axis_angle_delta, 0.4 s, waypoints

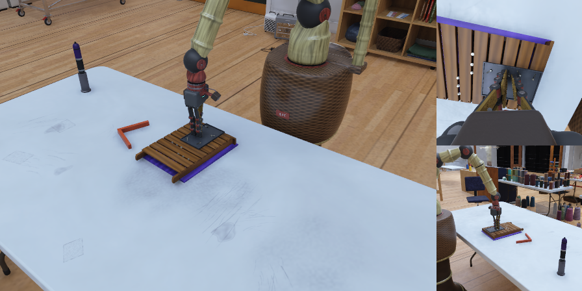R 513 -195 61, 0 0 -100, -99 -15 0, 11. Base. Camera 1427 565 828, -66 -48 -58, -59 81 0

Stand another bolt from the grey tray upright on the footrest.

position: 0.0 0.0 -0.2; rotation: -0.80 -0.60 -0.01 0.3
base: 0.0 0.0 0.0
